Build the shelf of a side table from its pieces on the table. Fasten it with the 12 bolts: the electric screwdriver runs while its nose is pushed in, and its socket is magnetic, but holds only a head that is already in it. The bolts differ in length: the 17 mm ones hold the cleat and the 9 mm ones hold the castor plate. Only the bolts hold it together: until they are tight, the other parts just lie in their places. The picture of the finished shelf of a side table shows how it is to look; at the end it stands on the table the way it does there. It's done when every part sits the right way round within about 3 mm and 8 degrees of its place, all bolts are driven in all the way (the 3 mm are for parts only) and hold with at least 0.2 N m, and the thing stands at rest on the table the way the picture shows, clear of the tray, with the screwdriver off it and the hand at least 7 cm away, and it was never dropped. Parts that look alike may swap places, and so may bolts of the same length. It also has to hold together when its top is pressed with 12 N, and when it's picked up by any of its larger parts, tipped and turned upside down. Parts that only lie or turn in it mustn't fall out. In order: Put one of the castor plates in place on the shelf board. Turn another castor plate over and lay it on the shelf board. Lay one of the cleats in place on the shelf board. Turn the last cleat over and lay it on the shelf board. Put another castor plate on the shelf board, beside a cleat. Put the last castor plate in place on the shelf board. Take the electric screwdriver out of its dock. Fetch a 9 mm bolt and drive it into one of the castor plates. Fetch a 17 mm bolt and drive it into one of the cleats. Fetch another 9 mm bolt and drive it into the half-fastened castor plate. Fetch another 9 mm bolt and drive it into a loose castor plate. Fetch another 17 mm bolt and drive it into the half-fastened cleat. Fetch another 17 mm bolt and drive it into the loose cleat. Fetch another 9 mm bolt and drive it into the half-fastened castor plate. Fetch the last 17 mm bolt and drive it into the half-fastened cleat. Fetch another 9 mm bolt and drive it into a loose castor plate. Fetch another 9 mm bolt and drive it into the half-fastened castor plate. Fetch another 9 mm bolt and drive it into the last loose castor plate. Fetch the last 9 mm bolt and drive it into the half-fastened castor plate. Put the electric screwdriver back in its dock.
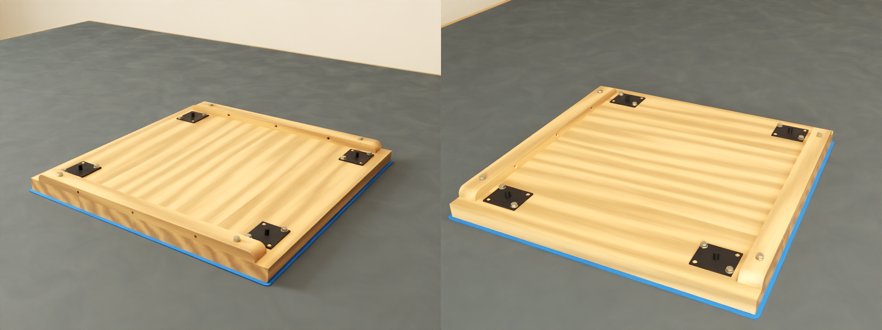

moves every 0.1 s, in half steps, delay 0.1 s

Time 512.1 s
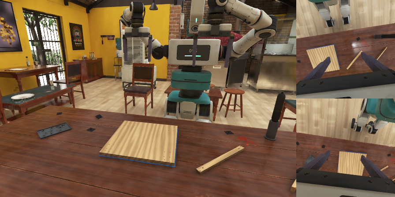C518 R482520493500600501597500476128e461455561 L569522440504600501597496475128e636477461

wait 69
R500496500 L500496500
R500484500e500484500 L500484500e500484500
R500470500e500468500 L500470500e500468500
R500464500e500462500 L500464500e500462500
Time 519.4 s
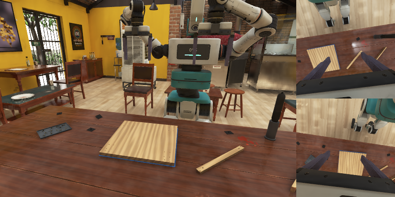C518 R482517493500600501597500476128e462453561 L569519440504600501597496475128e635475461

R500470500e500468500 L500470500
R500484500 L500484500
hold
hold
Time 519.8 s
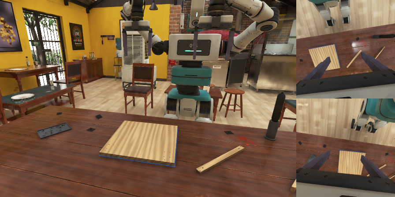C518 R482512493500600501597500476128e462447561 L569514440504600501597496475128e636469461

hold
hold
R500500500
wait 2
R498500502500504498500
R495498505497512496500
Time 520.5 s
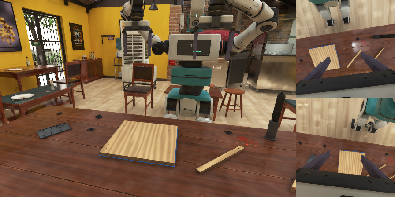C518 R482512493500600501597500475128e462447561 L569514440504600501597496475128e636469461

R489496508497518494500
R488496510497522492500
R486496511496528491500
R484498513496532489500
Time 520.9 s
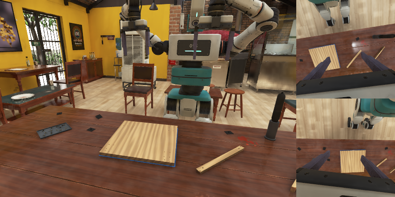C518 R480512495505600498592494461128e460449565 L569514440504600501597496475128e636469461

R484496515496538487500
R485498517497542482500e487522539
R487500517496544478500
R491502516498548476500
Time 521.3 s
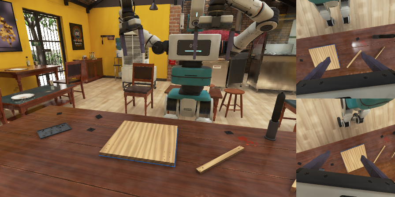C518 R478511498516598491574482436128e456454573 L569514440504600501597497475128e636469461

R495504515501550471500
R499506514502550467500
R504506511506550464500e477558533
R514508508509548462500e476562523
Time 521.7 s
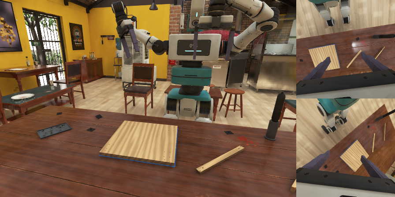C518 R478511500534592481538468413128e452465583 L569514440504600501597497475128e636469461

R521510502513546459500e477566516
R528508497517544456500e477570508
R535506494520540456500e477572498
R541506491525534457500e477570488
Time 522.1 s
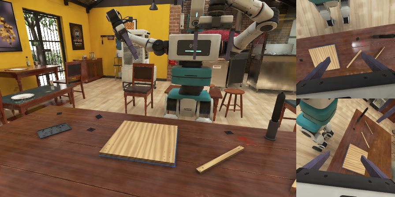C518 R484512499555580475495473404128e446480586 L569514440504600501597496475128e636469461

R545508488527530459500e478568478
R544510486530526464500e480564469
R544514484534522472500
R542522482537518479500
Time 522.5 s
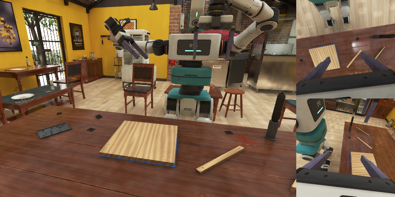C518 R493513495571567477469500405128e442494582 L569514440504600501597496475128e636469461

R539526481536516487500e489538449
R535532479536516496500e491522451 Le500500500
R531536480535516502500
R532536476540520509500e495504438
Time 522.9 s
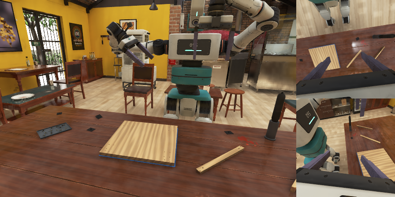C518 R500519490574566485459526413128e439503572 L569515440504600501597496475128e636468461

R528536477537518514500e497490440 Le500498500
R523538482531516517500e499486449
R517534483528518521500e501482449
R514532485527520524500e504474453 Le498504500
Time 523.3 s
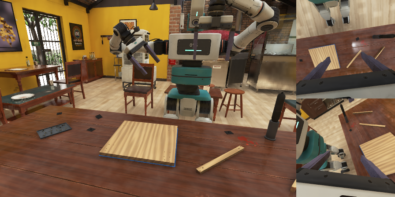C518 R506528484565576495444543429128e439503558 L569514440504600501597496475128e636469461

R506530487523522526500e507470458
R498522486519522529500e507466460
R494520487517522529500e510460464
R490522488513522528500e511458470
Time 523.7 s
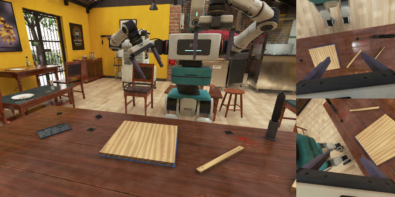C518 R507535480547588500425540448128e440496548 L569514440504600501597496475128e636469461

R481516487511524528500e512460476
R478510490509522527500e513458479
R474508490505522528500e513462483
R472506491503522526500e512462488
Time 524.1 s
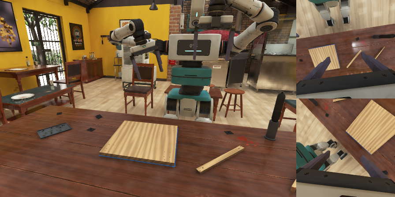C518 R502539477527596501410526465128e443487542 L569514440504600501597496475128e636469461

R472504493502520524500e512464490
R474500492502518520500e513468492
R474498492501518518500
R477498494501516516500e509476496
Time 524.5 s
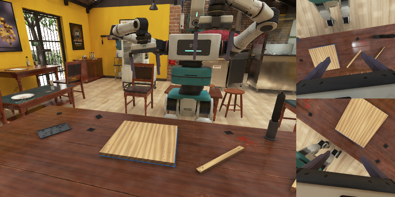C518 R496540475510600500402510481128e445479540 L569514440504600501597496475128e636469461

R481498497498512513500
R485496497498508511500e506482501
R489498498499504506500
R496500499501502504500
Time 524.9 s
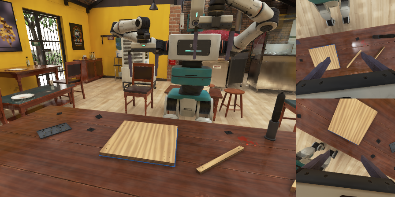C518 R491539474501600499401500489128e447474540 L569514440504600501597496475128e635469461

R498500500
R500500500500500500500
hold
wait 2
L498500500 B500500497
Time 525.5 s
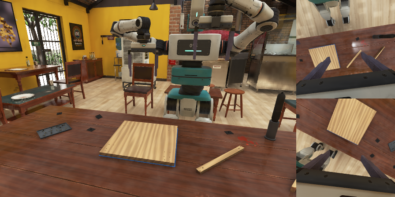C518 R491539474500600499401500490128e447474539 L569514440504600501597496475128e636469461

R495500505500502500500 L492500501500502500500 B500500489
R484500515500506500500 L480500502500506500500 B500500477
R476500527500508500500 L466500504500508500500 B500500464
R473500533500510500500 L459500507500510500500 B500500453
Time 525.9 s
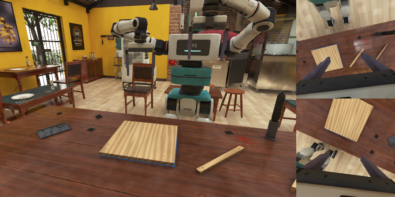C518 R485539481499600499400499498128e446475546 L561514441504600501594497467128e630469459

R476500535500510500500 L459500511500510500500 B500500445
R481500532500508500500 L465500510498508500500 B500500437
R487500527500508500500 L471500509498506500500 B500500431
R490500524500506500500 L477500510500506500500 B500500427
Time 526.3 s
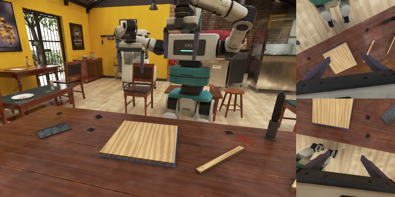C518 R468539506499600499403500522128e444479577 L532514449504600500584496445128e605469454

R493500518500504500500 L483500509500504500500 B500500426
R496500511 L489500506 B500500426
L496498501498502502500 B500500428
R502498498 L504500497 B500500433
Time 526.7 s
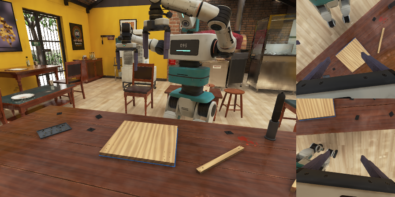C518 R459540537499600499412500547128e452481611 L505514465504600499567496426128e576469453

R502498489502498500500 L509500492500498500500 B500500439
R502500479502496500500 L514500487500494500500 B500500447
R501500473500494500500 L519500480500494500500 B500500457
R501500469500492500500 L522500476500492500500 B500500468
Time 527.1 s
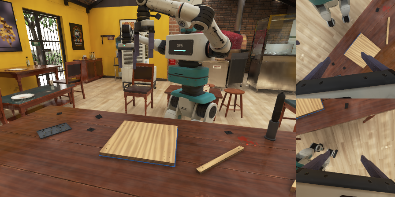C518 R457539555500600500420500560128e464480632 L491514477504600497554496416128e558469454

R501500463500492500500e492478467 L526500473502490500500 B500500479
R501500459500490500500 L527500471502490500500e530496474
R500498457500490500500 L527500469500492500500 B508500499
R502500467500492500500 L522500476500492500500 B522500500
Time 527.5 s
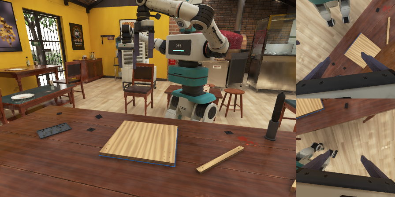C518 R457539553500600500419500559128e467475633 L492514476503600498556496417128e556469450

R496504478 L509504484 B537500499
L499504492 B548500499
R497502496500500500500 B552500499
B551500499
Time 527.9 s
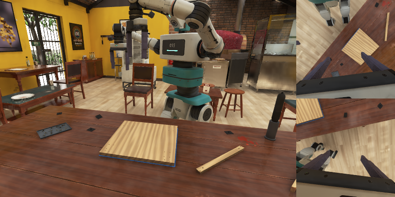C518 R443540540500600500418500557128e454474620 L481514463504600498558496418128e548469438

L502500500 B543500499
B530500499
R502498502 L504498501 B514500500
R504496499 L509496503498498502500 B503500506
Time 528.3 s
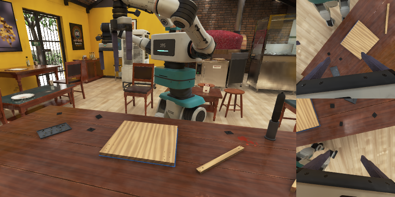C518 R428540529500600500418500557128e438474608 L466515453504600498557496418128e531469427

R504496489500496502500 L515496493498496502500 B498500518
R503498469500492500500 L522500478500492500500 B498500534
R504500453500488500500 L530502466502490500500 B500500548
R509502450500488500500 L537502467502488500500 B501500558
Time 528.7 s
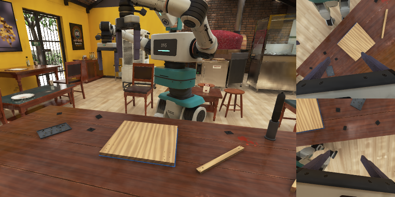C518 R431539516500600499412500547128e434473598 L477514445504600498567496426128e540469424

R511500457500490500500 L536500475500490500500 B501500565
R509500470498492500500 L528498485500492500500 B500500568
R507500482 L517498491 B500500566
R501500496 L504498499 B500500560
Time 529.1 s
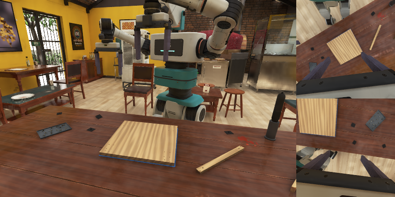C518 R441539485500600499402500521128e424471565 L505514428504600500584497447128e571470421

R494500509500502500500 L491500506500502498500 B500500551
R486500523500506500500 L475500511500506498500 B500500538
R480500534500510500500 L464500513500510500500 B500500522
R475500543500512500500 L454500514500512500500 B503500508
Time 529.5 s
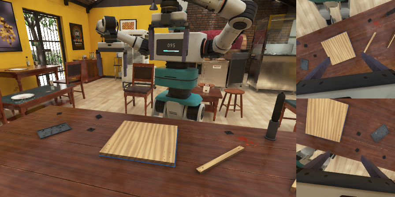C518 R448539472500600500400500510128e421471547 L518514424504600501590497456128e587470426

R475500543500512500500 L452500517498510500500 B512500500
R479502532500508500500 L462500513498508500500 B525500498
R489502516500504500500e498500523 L478502502500506500500 B532500499
R496502503502502500500 L491504496 B527500500
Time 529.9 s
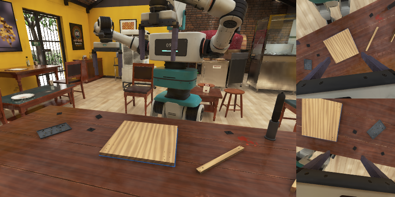C518 R440539474499600499401500517128e416474550 L506514421504600499587496450128e577470424

B513500500
hold
hold
hold
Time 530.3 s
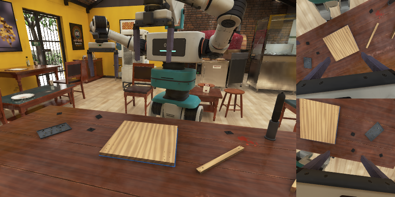C518 R437539470500600500402500517128e413473544 L503514416504600500586496449128e572469417

hold
hold
hold
hold
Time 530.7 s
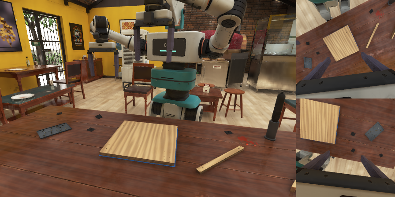C518 R437539470499600500402500517128e413473545 L503514416504600500586496449128e573469418

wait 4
R496502501500504500460
R487508504500512500460
R474518511500522500460
R456530516500536500460
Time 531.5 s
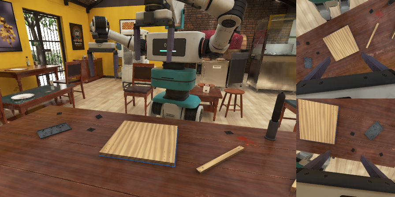C518 R436540470499600500402499521115e413474546 L503514416504600500586497449128e573469418

R438542519500552500460
R428550519500562500460
R423552522500568500460
R419552525500572502472e496526533
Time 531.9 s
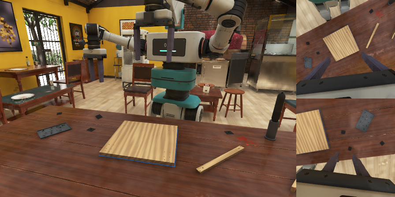C518 R421549475500600500417500556048e411480552 L503514416504600500586497449128e573469418

R415552525500572502500
R415552523500570502500e496534523
R417554523500570502500
R417554527498570502500
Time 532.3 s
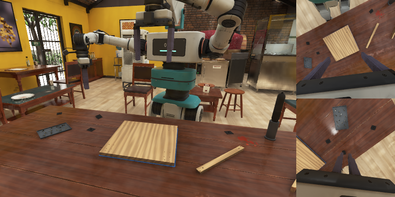C518 R401561482500600501459499591020e410487558 L503514416504600500586497449128e573469418

R416556529498570502500
R417558527500570500500
R419558525500572500500
R417558523500572502500
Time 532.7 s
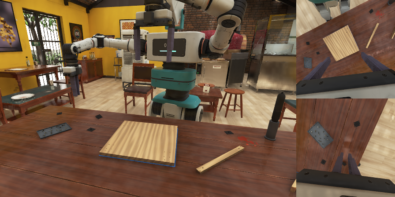C518 R382573490500600501513499599020e409492559 L503514416504600499586497449128e573469418

R415554523500570502500
R415550523500570502500
R416550521500568502500
R422550520498564502500
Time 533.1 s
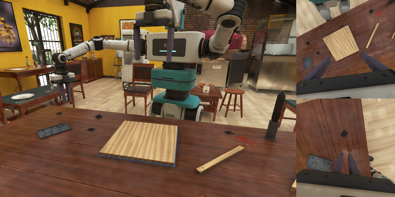C518 R364586498501600501564498577020e408496554 L503514416504600499586496449128e573469418

R434546516498556502500
R451540509500542502500
R468532504500528502500
R484522501500514502500
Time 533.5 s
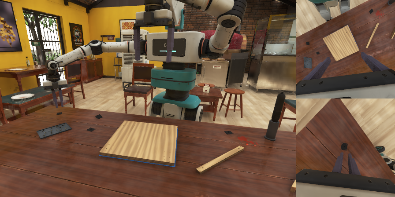C518 R350596503501600501590499544020e408503543 L503514416504600499586496449128e573469418

R494512499500504502500
R498506498
hold
hold
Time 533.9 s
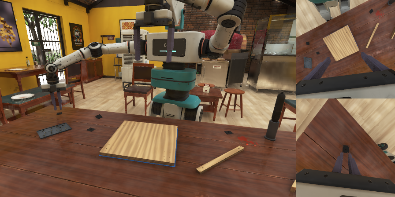C518 R348599503500600501593499537020e408506539 L503514416504600500586496449128e573469418

hold
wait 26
R498502502
R496510509500498500500
R492518514500494500500
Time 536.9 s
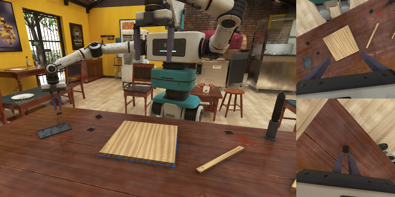C518 R348600504500600501593499538020e408506540 L503514416504600500586496449128e572470418

R491522516498492500500
R492524514498494500500
R494524509
R497520505
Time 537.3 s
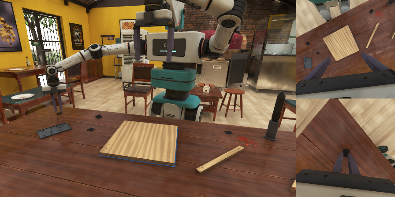C518 R346604507500600501591500542020e408509539 L503514416504600500586496449128e572470418

R498514502
R500508500
hold
hold
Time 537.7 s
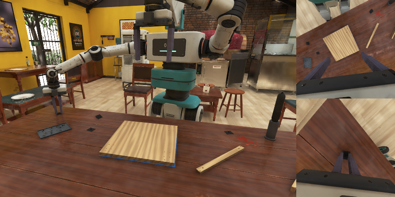C518 R346608507500600501591500542020e409512538 L503514416504600500586496449128e573470418

hold
hold
hold
hold
R500500500500500500480
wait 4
